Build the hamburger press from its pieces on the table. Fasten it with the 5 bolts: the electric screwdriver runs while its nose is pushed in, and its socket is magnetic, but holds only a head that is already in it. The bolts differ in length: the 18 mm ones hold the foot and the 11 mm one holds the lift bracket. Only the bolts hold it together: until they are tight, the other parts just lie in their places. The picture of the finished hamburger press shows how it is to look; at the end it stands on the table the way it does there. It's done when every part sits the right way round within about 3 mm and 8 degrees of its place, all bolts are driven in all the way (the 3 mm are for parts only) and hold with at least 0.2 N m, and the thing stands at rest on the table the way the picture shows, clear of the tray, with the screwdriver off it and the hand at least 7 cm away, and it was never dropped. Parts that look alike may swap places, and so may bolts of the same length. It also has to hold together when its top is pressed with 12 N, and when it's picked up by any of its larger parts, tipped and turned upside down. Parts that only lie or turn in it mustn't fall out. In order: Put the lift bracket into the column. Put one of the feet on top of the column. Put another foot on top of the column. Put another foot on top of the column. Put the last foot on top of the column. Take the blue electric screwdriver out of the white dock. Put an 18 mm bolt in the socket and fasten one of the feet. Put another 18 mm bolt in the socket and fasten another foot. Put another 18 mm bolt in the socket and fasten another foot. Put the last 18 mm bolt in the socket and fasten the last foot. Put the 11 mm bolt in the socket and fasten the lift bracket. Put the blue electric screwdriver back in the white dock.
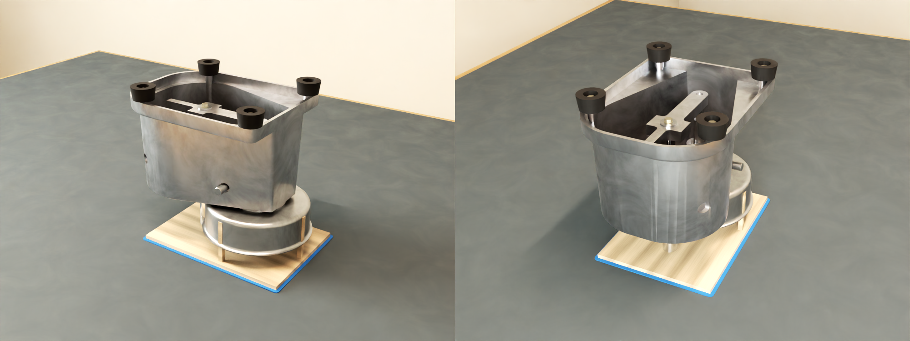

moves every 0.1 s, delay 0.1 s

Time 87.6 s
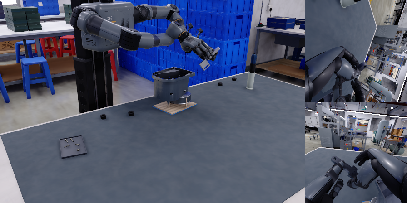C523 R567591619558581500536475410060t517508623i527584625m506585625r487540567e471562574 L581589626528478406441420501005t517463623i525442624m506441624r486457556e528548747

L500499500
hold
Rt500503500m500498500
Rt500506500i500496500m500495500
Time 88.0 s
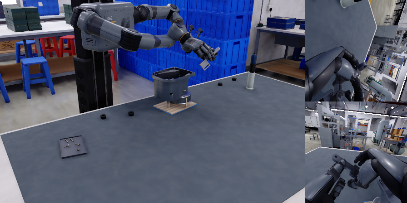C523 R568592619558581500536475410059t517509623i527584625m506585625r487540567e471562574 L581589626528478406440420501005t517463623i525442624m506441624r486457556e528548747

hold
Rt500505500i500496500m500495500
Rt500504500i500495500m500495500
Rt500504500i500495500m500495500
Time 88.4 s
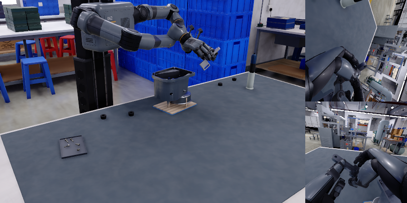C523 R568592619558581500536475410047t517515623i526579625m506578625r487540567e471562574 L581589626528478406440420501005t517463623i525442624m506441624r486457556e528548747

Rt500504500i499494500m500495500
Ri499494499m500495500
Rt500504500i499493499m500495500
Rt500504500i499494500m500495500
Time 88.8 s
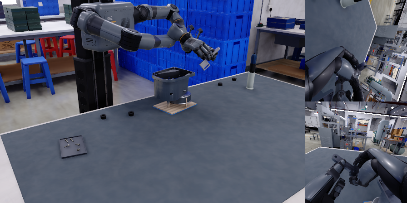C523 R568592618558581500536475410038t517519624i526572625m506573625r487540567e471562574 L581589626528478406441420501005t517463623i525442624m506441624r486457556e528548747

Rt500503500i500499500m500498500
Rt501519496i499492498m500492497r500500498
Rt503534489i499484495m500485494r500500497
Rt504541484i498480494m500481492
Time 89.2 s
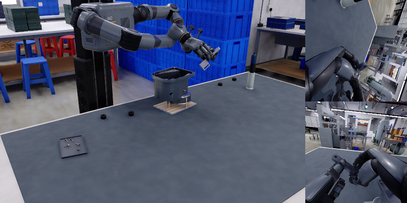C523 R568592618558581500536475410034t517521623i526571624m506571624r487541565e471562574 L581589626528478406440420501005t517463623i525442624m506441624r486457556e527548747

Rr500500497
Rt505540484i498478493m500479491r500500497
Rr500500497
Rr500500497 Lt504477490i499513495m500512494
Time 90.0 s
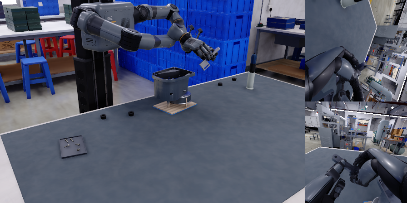C523 R568592619558581500536475410033t516522623i526571624m506571624r487541558e471562574 L581589626528478406441420501010t517466623i525440624m506439624r486457556e527548747

Lt500502500i500498500m500498500
Rr500501499 Lt500509500i501492500m500493500r500501503
Lt500510500i501491500m500490500r500501505
Rm500479492r500501499 Lt500507500i501494500m500493500r500501505
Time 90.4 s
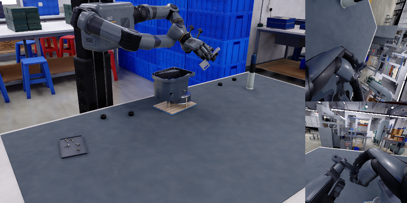C523 R568592619558581500536475410033t516522623i526571624m506571624r487542557e471562574 L581589626528478406441420501023t517472623i525433624m506433624r487458559e527548747

Li500498500m500498500r500501506
Lr500501505
Lr500501504
hold
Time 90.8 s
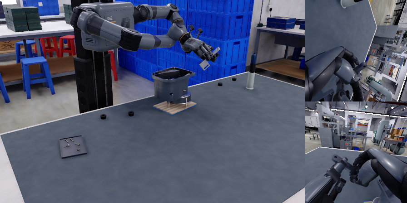C523 R568592618558581500536475410033t516522623i526571624m506571624r486543556e471562574 L581589626528478406441420501028t516475623i526431624m506431624r487460566e527548747

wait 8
Rt507540483
hold
hold
Rt505540484
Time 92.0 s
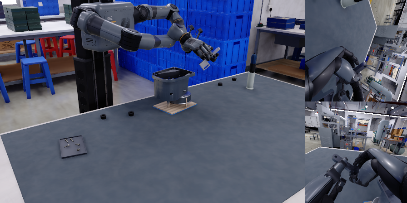C523 R568592619558581500536475410033t518522623i526571624m506571624r486543556e471562574 L581589626528478406441420501028t516475623i526431624m506431624r487460566e527548747

hold
hold
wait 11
R500499498 L500500501
R503497489 L497502509
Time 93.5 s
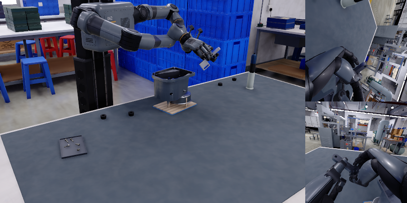C523 R568592618558581500536475410033t517522623i526571624m506571624r486543556e471562574 L581589626528478406441420501028t516475623i526431624m506431624r487460566e527548747

R503494478500499501500 L494504517t500503500i500497500m500497500
R493490470499495506500e486490473 L493505521499499501500t500509500i501491500m500491500
R479488468498492511500 L494505520496497503500t500510500i501491500m500491500
R465489471498491513500 L495506518493495506500
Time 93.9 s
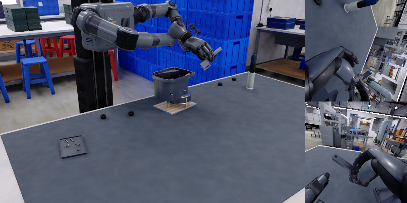C523 R565588607551586502544477413033t517522623i526571624m506571624r486543556e465559564 L579591635531477408442418502042t516482623i526423624m506424624r487460566e523542751

R456492476498491514500e470489465 L496506517490493509500
R452495482497492514500 L498506515489491510500m500499500
R451498487497493514500 L499505514488490510500
R450502489497494515500e473492479 L500506513488490511500
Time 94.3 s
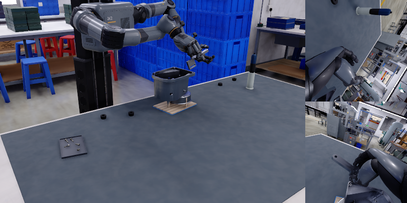C523 R544586598532595504558484420033t517522623i526571624m506571624r486543556e452556550 L578594642546468417454412509048t516486623i526421624m506421624r487460566e521541753

R450505490497494515500 L501506512488491511500
R453511492497494516500 L501506512488491510500
R458518493497495517500 L501506512489490510500
R470523496497496515500t504540484e490499495 L502507512489490511500
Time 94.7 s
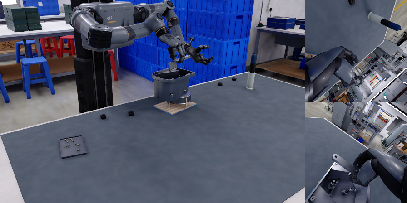C523 R523591594509600502567495426033t517522623i526571624m506571624r486543556e441554543 L579597648563463431467408519048t516486623i526421624m506421624r487460566e520543754

R482526498498497511500 L504507512488491511500
R492527499499498507500 L505507512488491511500
R498525500 L504506512488490511500
R500521500 L504506511488490510500
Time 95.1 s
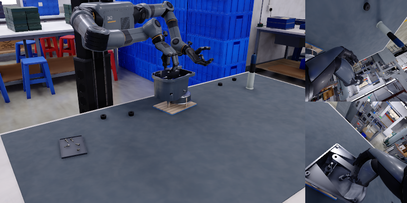C523 R518602594498600500570501429033t516522623i526571624m506571625r486543556e439557543 L581600654578464449479408533048t516486623i526421624m506421624r487460566e519545755

R499518500 L504507511489490510500
R499510500 L505506511489490511500
R500503500 L505506510488491511500
L506507510488490510500
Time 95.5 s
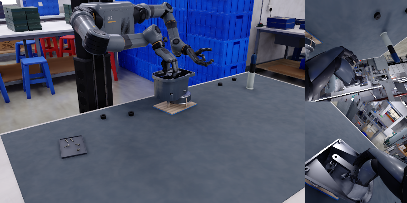C523 R518607594498600500570501429033t516522623i526571624m506571625r486543556e439559543 L583603659588470465487411545048t516486623i526421624m506421624r487460566e518546756

L506507510489490510500
L506508510489490511500
L507509510489490511500
Rt506540484 L508508510488490510500
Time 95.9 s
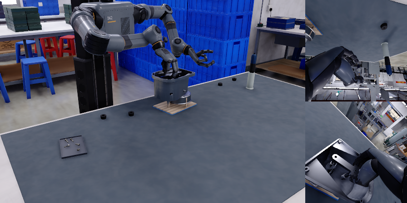C523 R518608594498600500570501429033t516522623i526571624m506571625r486543556e439559543 L586608663597481484494419558048t516486623i526421624m506421624r487460566e517549757

L508507509488490510500
L507507509488490511500
L507508509489491511500
L508508508489491510500
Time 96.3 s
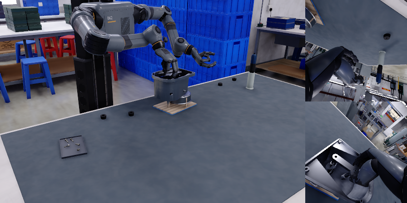C523 R518608594498600500570501429033t517522623i526571624m506571624r486543556e439559543 L589612668600497503496431573048t516486623i526421624m506421624r487460566e515552757

L509508508488490510500
L509508508488490510500
L508509508489490510500
L508509507489490511500
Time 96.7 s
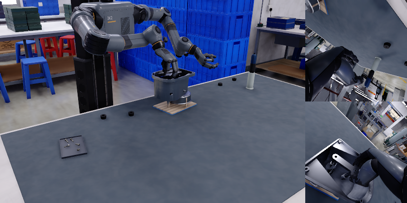C523 R518608594498600500570501429033t517522623i526571624m506571624r486543556e439559543 L593617672597515517494445583048t516486623i526421624m506421624r487460566e514555758

Rt505540484 L509508506488490511500
L508508506488490510500
L508509506488490510500
L509509506489490510500
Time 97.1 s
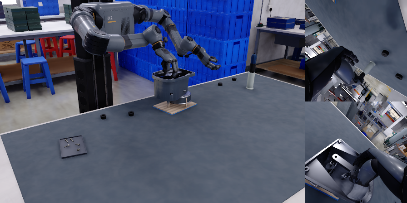C523 R518608594498600500570501429033t517522623i526571624m506571624r486543556e439559543 L596621674590534527488459591048t516486623i526421624m506421624r487460566e514558758

L509509506489490510500
L508509505488490510500
L508510505488490510500
L508510506488490510500
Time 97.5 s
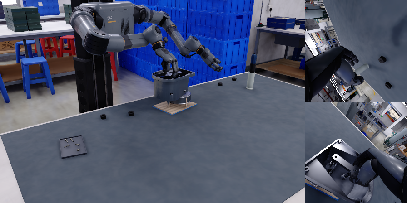C523 R518608594498600500570501429033t517522623i526571624m506571624r486543556e439559543 L600626677578553533479473594048t516486623i526421624m506421624r487460566e514561757

L508509505488490510500
L508510504488490510500
L507510504488490510500
L507510504488490510500
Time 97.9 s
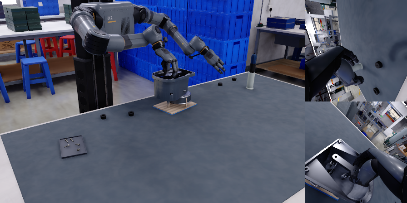C523 R518608594498600500570501429033t517522623i526571624m506571624r486543556e439559543 L603631678563570532467486594048t516486623i526421624m506421624r487460566e514564756

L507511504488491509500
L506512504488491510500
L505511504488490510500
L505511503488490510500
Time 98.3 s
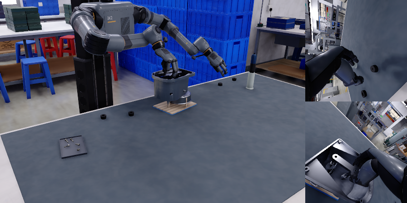C523 R518608594498600500570501429033t517522623i526571624m506571624r486543556e439559543 L605636680547584526455498589048t516486623i526421624m506421624r487460566e515566754

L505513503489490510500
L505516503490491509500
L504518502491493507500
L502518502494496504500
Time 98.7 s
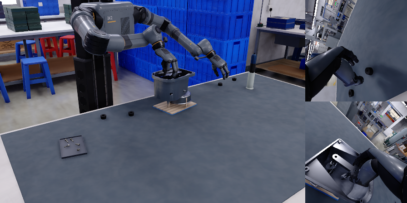C523 R518608594498600500570501429033t517522623i526571624m506571624r486543556e439559543 L607643680532593517443504582048t516486623i526421624m506421624r487460566e516570752

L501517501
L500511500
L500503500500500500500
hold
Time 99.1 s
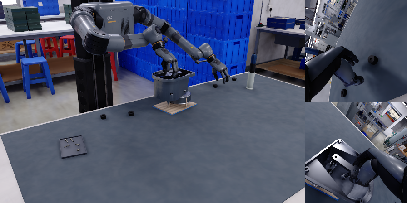C523 R518608594498600500570501429033t517522623i526571624m506571624r486543556e439559543 L607647680530594516442505581048t516486623i526421624m506421624r487460566e515573751

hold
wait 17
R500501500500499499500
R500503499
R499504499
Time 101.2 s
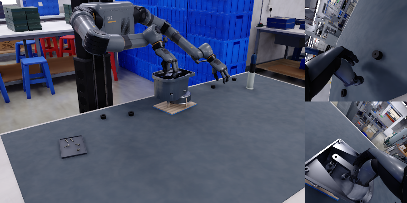C523 R518608594499600500571501429033t517522623i526571624m506571624r486543556e438559543 L607647680530594516442505581048t516486623i526421624m506421624r487460566e515573751

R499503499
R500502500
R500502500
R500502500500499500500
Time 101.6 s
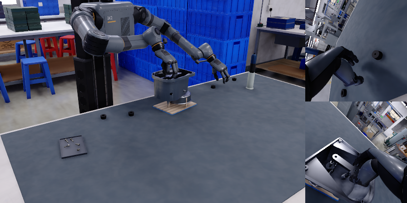C523 R518609593499600500571501429033t517522623i526571624m506571624r486543556e438560543 L607647680530594516442505581048t516486623i526421624m506421624r487460566e515573751

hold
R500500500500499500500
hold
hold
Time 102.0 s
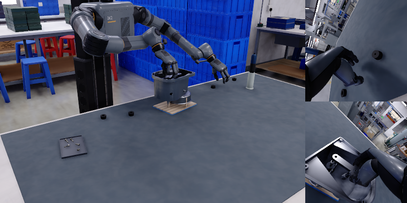C523 R518610593499600500572501430033t517522623i526571624m506571624r486543556e438560543 L607647680530594516442505581048t516486623i526421624m506421624r487460566e515573751

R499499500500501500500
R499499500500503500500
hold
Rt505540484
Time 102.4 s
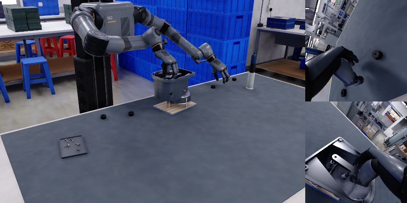C523 R518610593499600500570501429033t517522623i526571624m506571625r486543556e438560543 L608647681530594516442505581048t516486623i526421624m506421624r487460566e515573751

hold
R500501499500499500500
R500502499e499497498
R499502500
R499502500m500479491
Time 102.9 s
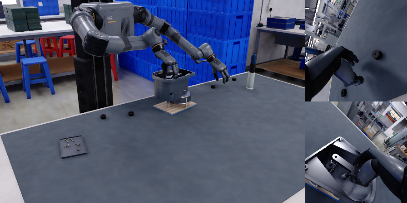C523 R518611593499600500571501429033t517522623i526571624m506571625r486543556e438560543 L607647681530594516442505581048t516486623i526421624m506421624r487460566e516573751

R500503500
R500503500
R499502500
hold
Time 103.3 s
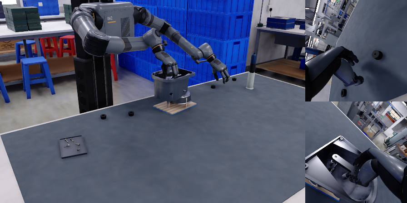C523 R518612593499600500571501429033t517522623i526571624m506571625r486543556e438560543 L607647681530594516442505581048t516486623i526421624m506421624r487460566e516573751

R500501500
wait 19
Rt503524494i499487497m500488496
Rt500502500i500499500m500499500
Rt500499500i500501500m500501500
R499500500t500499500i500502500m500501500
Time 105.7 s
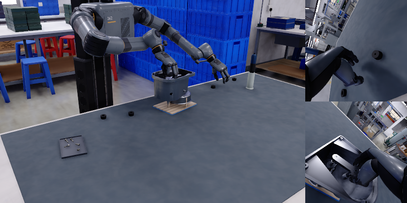C523 R518612593499600500571501429035t516520624i526572625m506572625r486543556e438560543 L607647680530594516442505581048t516486623i526421624m506421624r487460566e516573751

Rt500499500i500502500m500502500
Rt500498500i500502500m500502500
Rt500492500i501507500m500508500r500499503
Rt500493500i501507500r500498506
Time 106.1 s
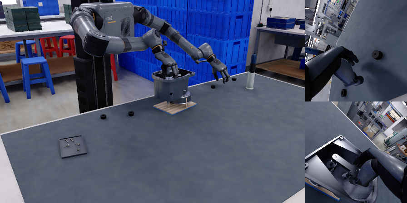C523 R518612593499600500571501429040t516518624i526575625m506574625r486543556e438560543 L607647680530594516442505581048t516486623i526421624m506421624r487460566e516573751

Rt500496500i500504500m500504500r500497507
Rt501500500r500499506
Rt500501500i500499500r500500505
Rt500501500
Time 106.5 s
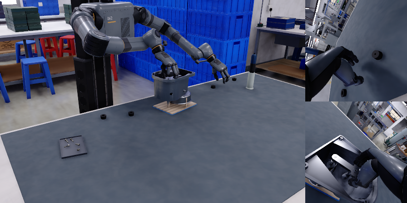C523 R518612593499600500571501429051t517513624i527580625m506580625r487540564e438560543 L607647680530594516442505581048t516486623i526421624m506421624r487460566e516573751

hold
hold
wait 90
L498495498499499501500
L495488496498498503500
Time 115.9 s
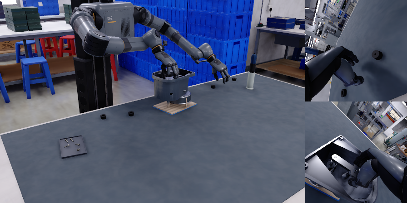C523 R518612593499600500571501429050t517513624i527580625m506580625r487540566e438560543 L607647680530594516442505581048t516486623i526421624m506421624r487460566e515573751

L488487489496496505500
L478490481495494508500
L475497477495493509500
L477505478495492509500
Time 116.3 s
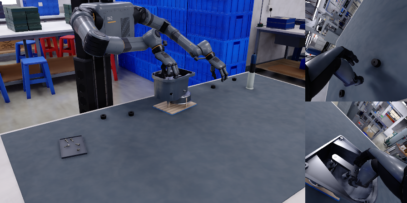C523 R518612593499600500571501429050t517513624i527580625m506580625r487540566e438560543 L600642674520597511436504577048t516486623i526421624m506421624r487460566e515573752

L484510485497494507500
L492512493498497504500
L498509498
L500504500
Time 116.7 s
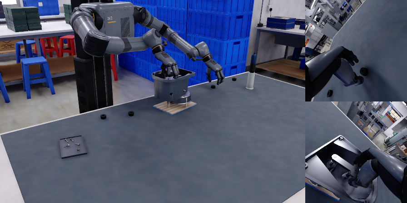C523 R518612593499600500571501429050t517513624i527580625m506580625r487540566e438560543 L594647669511599508430502571048t516486623i526421624m506421624r487460566e514578750

hold
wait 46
Li500499500
Lt500505501i500493502m500510496
Lt500515501i501484502m500522483
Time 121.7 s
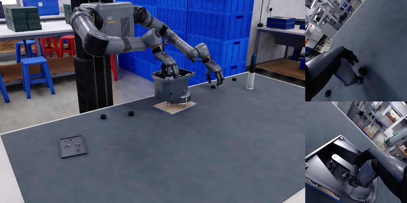C523 R518612593499600500571501429050t517513624i527580625m506580625r487540566e438560543 L594647669511599508430502571049t516486623i527421625m506421624r487460566e514578750

Lt501522500i502479500m500530466
Lt501521497i502482497m500524462
Lm500512473
hold
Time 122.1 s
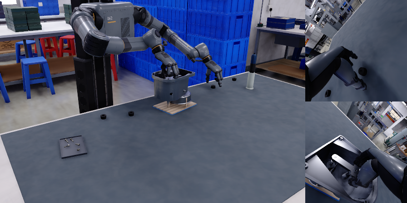C523 R518612593499600500571501429050t517513624i527580625m506580625r487540566e438560543 L594647669511599508430502571067t517509623i529397625m506454586r487460566e514578750

Lm500502493
Lt500501500m500500495
hold
Lt500489502i499508501
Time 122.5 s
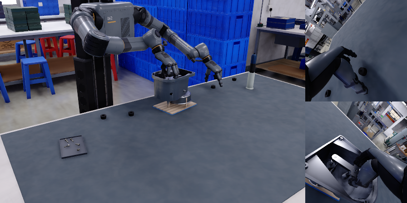C523 R518612593499600500571501429050t517513624i527580625m506580625r487540566e438560543 L594647669511599508430502571071t517513622i529395624m506456576r487460566e514578750

Lt500483502i499513501
Lt500483501i499515501
Lt500487500i499513500
Lt500488500i499513500
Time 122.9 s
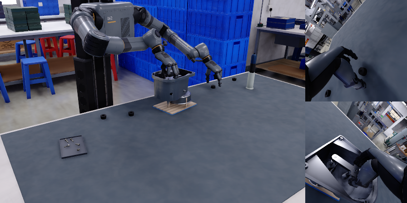C523 R518612593499600500571501429050t517513624i527580625m506580625r487540566e438560543 L594647669511599508430502571047t517496624i528410625m506456575r487460566e514578750

Li500506500
Lt500492500i500503500m500500499
Lt500490499i500506500m500500497r500500498
Lt500486498i499511499r500500497
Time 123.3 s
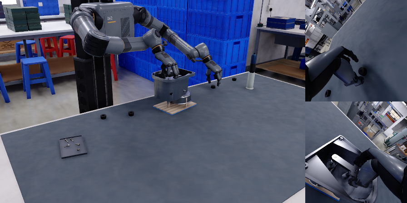C523 R518612593499600500571501429050t517513624i527580625m506580625r487540566e438560543 L594647669511599508430502571031t517485624i527418625m506456575r487460566e514578750

Li499511499m500500497r500500497
Lt500507501i500498500m500500502r500500502
hold
L500501500
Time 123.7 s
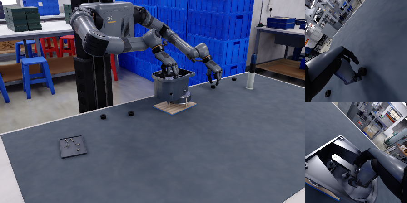C523 R518612593499600500571501429050t517513624i527580625m506580625r487540566e438560543 L594647669511599508430502571021t517478623i526426624m506456573r487460565e514578750

L500506501
L500510501
L500511501501500501500
L500510501
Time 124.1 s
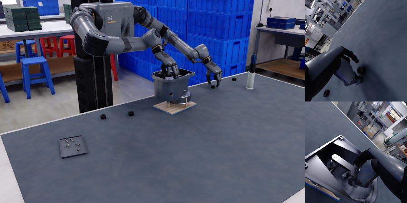C523 R518612593499600500571501429050t517513624i527580625m506580625r487540566e438560543 L594650669511599508430502571030t517485624i526422625m506456575r487460566e514579749

hold
hold
hold
Lt500493500i500505500
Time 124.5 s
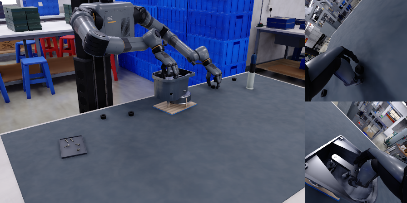C523 R518612593499600500571501429050t517513624i527580625m506580625r487540566e438560543 L594652669510599509430501571030t517485624i526422625m506456575r487460567e513580749

Lt500488500i499511500
Lt500487500i499511500
Lt500489500i499511500
Lt500499500i500504500
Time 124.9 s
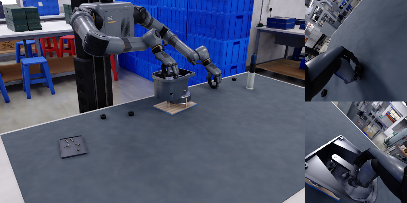C523 R518612593499600500571501429050t517513624i527580625m506580625r487540566e438560543 L594652669510599509430501571012t517473624i525433625m506456575r487460567e513580749

Lt500497499i500504499m500500499r500500499
Lt501492497i499508497m500500497r500500497
Lt501488496i499510496
Li499510497m500500497r500500497
